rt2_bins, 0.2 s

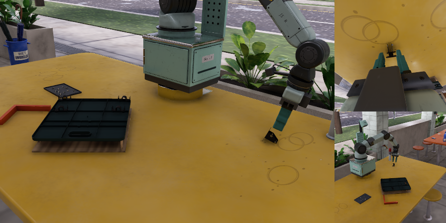R 131 503 67, 5 -22 -97, 97 24 0, 35. Camera 1030 854 479, -69 -61 -39, -67 74 2

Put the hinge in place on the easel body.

0 128 126 119 128 128 127 160
